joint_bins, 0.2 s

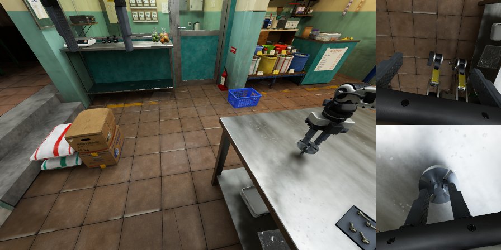R joints 98 57 -121 57 -73 73 8, 502 -500 85, 0 0 -100, -20 -98 0, 32. L joints 125 31 -91 72 -65 115 -134, 459 189 430, 0 0 -100, 0 -100 0, 110. Torso joints 362. Base. Head 0 40. Camera 125 0 485, 77 0 -64, 0 -100 0

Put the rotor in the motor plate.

126 128 128 127 128 126 127 74 128 128 128 128 128 128 128 255 128 128 128 128 128 128
